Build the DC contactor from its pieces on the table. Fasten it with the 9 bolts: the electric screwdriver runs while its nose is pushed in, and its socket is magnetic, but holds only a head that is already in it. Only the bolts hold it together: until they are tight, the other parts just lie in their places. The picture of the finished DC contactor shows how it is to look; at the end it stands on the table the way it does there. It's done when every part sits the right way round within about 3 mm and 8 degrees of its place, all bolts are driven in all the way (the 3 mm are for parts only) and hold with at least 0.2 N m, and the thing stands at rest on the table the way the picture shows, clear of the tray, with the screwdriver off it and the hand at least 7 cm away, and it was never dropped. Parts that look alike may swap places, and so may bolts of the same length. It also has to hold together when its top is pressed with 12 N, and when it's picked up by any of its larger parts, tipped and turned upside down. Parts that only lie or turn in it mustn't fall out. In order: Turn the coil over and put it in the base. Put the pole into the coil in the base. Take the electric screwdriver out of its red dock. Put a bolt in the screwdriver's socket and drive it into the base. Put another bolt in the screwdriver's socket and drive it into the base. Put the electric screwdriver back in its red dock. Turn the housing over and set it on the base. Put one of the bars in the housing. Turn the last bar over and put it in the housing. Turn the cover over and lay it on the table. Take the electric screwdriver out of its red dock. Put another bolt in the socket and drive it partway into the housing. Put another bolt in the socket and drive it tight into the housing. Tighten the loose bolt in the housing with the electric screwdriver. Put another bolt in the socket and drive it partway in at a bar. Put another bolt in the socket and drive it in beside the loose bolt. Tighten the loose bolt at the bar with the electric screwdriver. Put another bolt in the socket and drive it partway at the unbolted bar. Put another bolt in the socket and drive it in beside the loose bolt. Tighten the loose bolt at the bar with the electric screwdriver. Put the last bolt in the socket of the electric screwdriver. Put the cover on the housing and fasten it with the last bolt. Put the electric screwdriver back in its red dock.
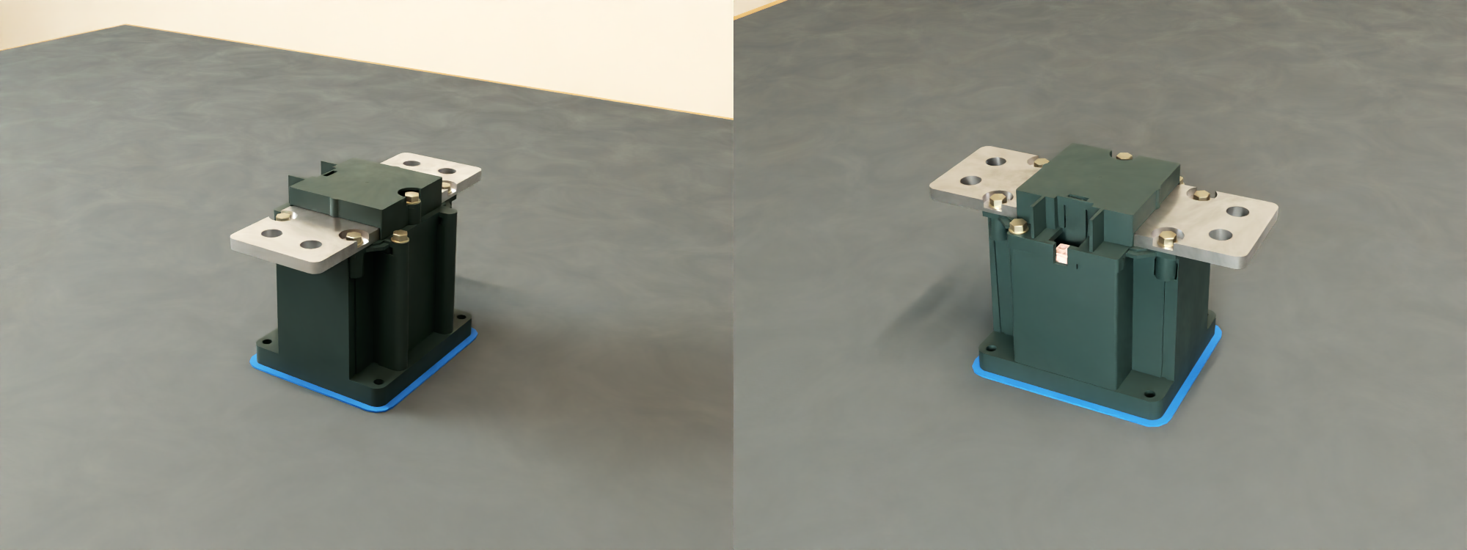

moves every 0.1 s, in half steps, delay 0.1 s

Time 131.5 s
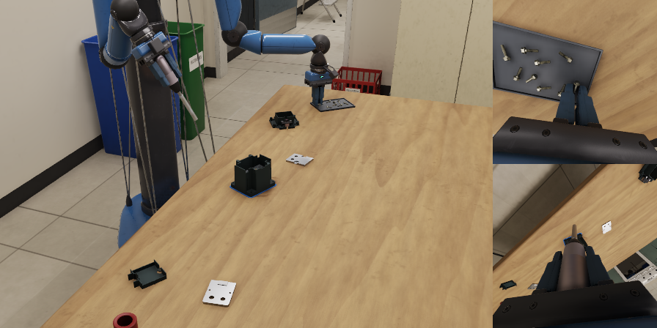C528 R444619604551585488567468567037e387617670 L565685726500600500406500465007e485616733

L502500501500500500497
hold
hold
hold
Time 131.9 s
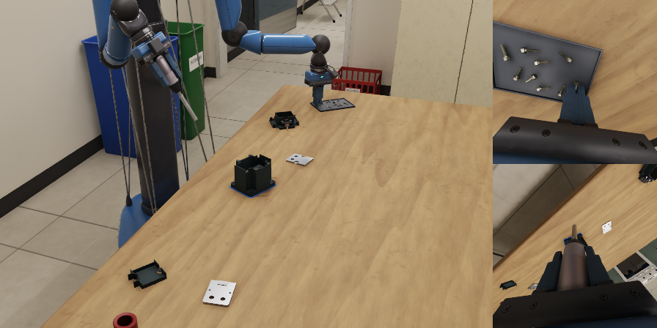C528 R444619604551585488567468567037e387617670 L565685726500600500406500465002e486616733

hold
L500500500499500498508
hold
hold
hold
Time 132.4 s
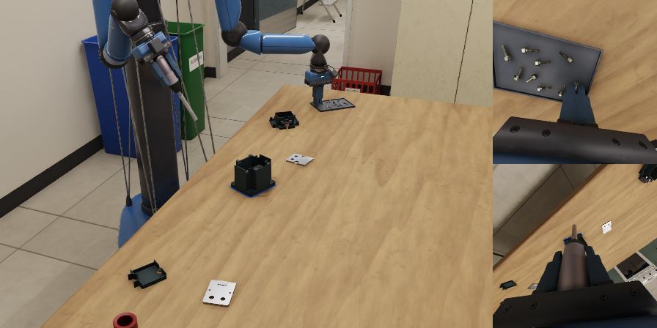C528 R444619604551585488567468567037e387617670 L565685726501600500406501465003e485616733

hold
hold
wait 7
R508500506502500499500 L498494501
R518502511506500498500 L498488501
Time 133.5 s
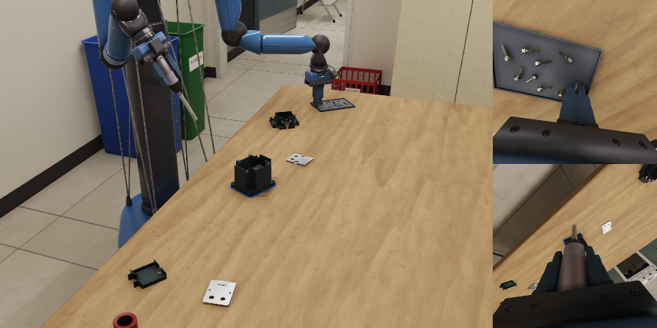C528 R444619604551585488567468567037e387617670 L565685726501600500406500465003e485616733

R533502519511498496500 L496480495498504501500
R548504527516496497500 L493472485496508501500
R566508536520496496500 L485466471492514502500
R582508544523498493500 L476462457489520504500
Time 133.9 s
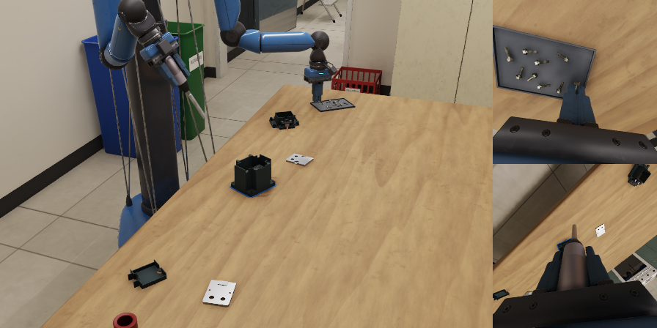C528 R451621608553585496566462565037e388617668 L564681724500600498405500468003e484616733

R590510548527496494500 L467462439483528505500
R591510550529496493500 L458466425479534506500
R591510552529496491500 L454466418477538507500
R593508551529496491500 L451464417475540508500
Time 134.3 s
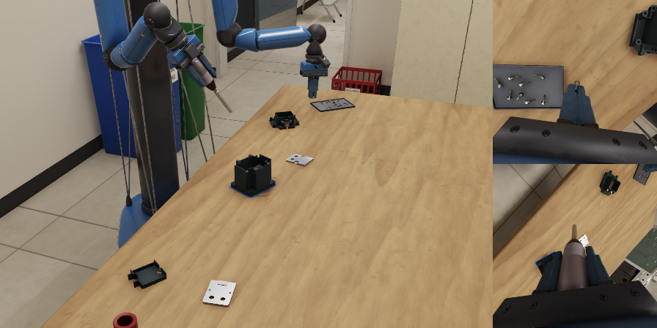C528 R471623618556582513563448557037e393617662 L557672712496599487401494488003e480617732

R584506543525496494500 L449468415473540508500
R570504537522498495500 L448472413473542508500
R552504528517498495500 L448478413473542508500
R537502520513498494500 L446484414473542508500
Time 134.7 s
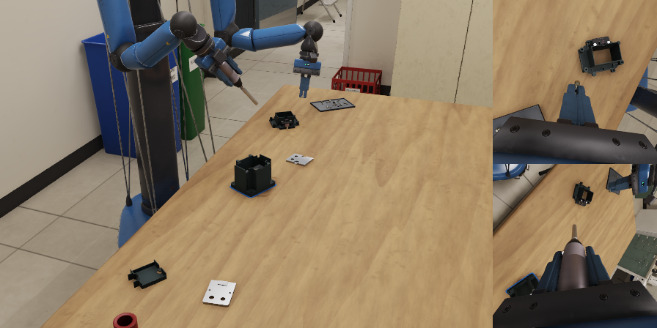C528 R491626629559575531559434547037e401616657 L544665690482594471404489525003e479617732

R521500513 L446488414473542508500
R509500508502500499500 L448490413473542508500
R508506506 L449492415473542508500
R511512507 L452492419473540506500
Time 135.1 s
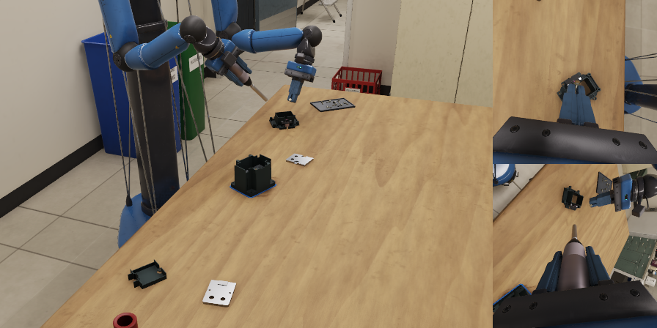C528 R495627631560572534557431544037e402615657 L532663671465586462418492556003e482616729

R511516509 L459494429476536505500
R514516510 L465496440481530506500
R511512509 L472496456487520504500
R506508506 L481496472490512503500
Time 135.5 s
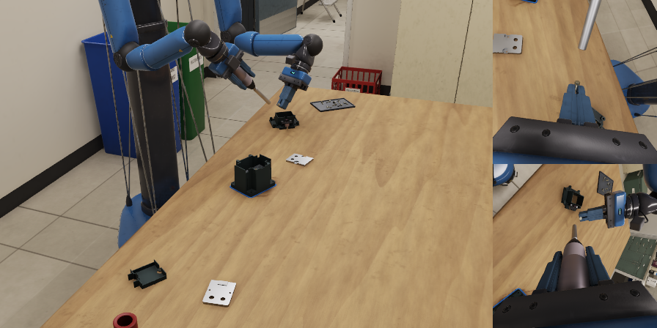C528 R498630633560572534558431544037e402615657 L524662658453579460434498575003e485616726

R502504506 L490498486494508502500
hold
hold
hold
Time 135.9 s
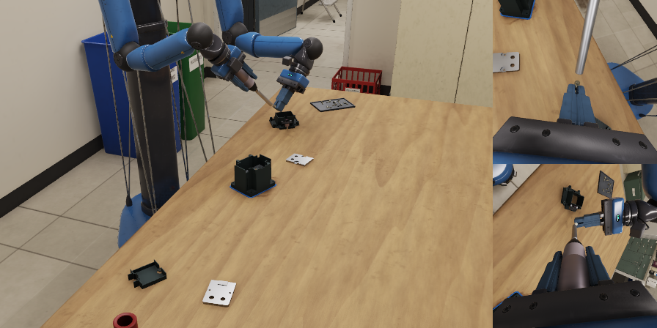C528 R499632634560572534557431544037e402616658 L521661654449576460439501579003e486616724

hold
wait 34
R503498503
R509498508
R509500510
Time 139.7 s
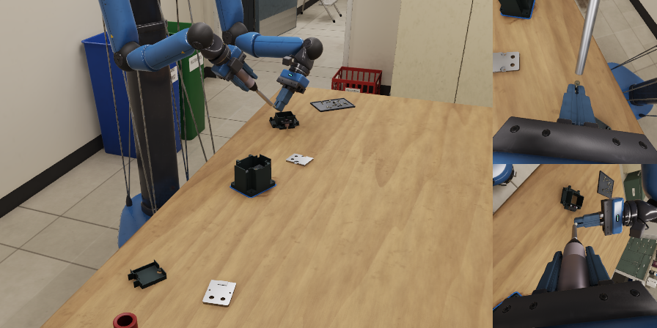C528 R500632635560572534557431544037e402615658 L521661654449576460439501579003e486616724

R507502508
R504504507
R504506505 L500498500
R504508505
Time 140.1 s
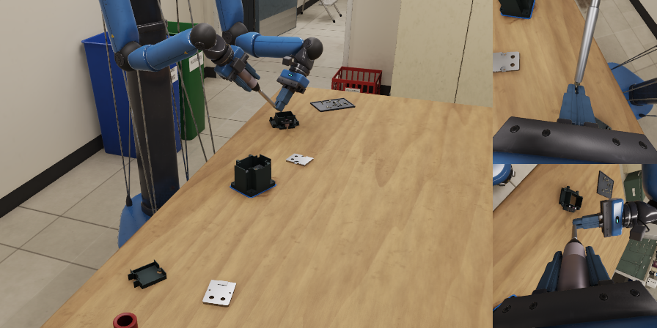C528 R502633636560572534557431544037e402615658 L521661654449576460439501579003e486616724

R506508506
R509510508
R509508508 L498496499
R506504505
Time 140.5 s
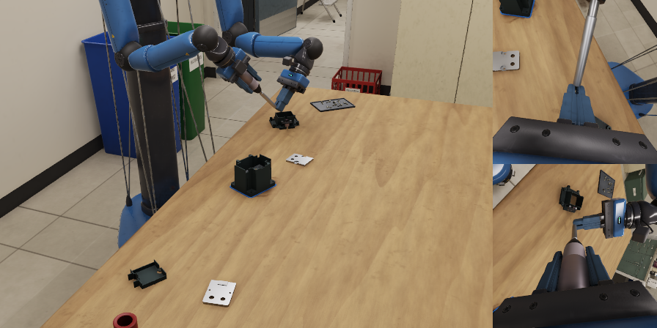C528 R503635637560572534558431545037e402615658 L522661654450577460439501579003e486616724

hold
hold
R504500505
R502500506
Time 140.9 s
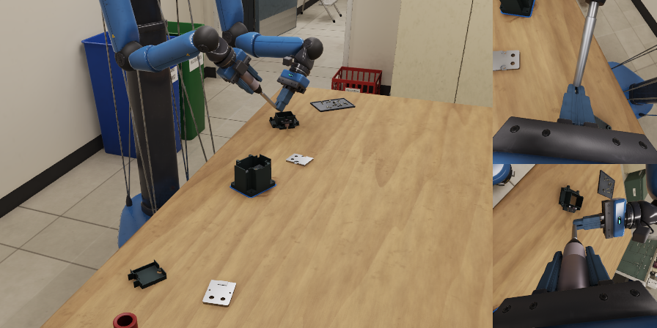C528 R503635637560573534558432545037e403615658 L522662654450577460439501579003e486616724

R500500506
R499502504
R501502502
hold
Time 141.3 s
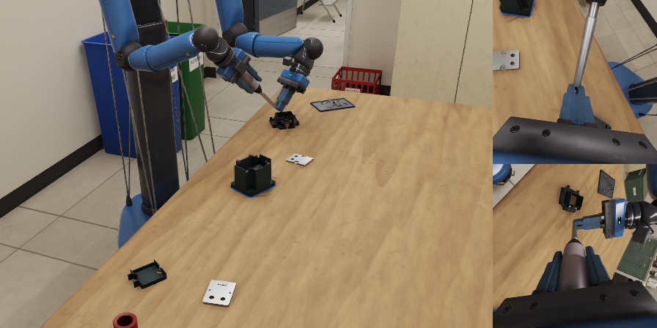C528 R503635637560572534558431545037e402616658 L522662654450577460439501579003e486616724

hold
R501498502
R498496501
R496496499
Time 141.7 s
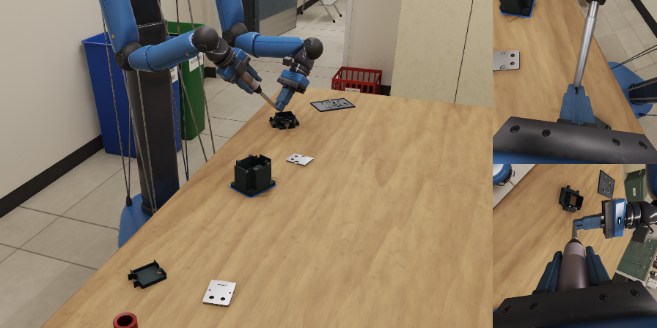C528 R503635637560572534558431545037e402615658 L522661654450576460439501579003e486616724

hold
hold
hold
hold
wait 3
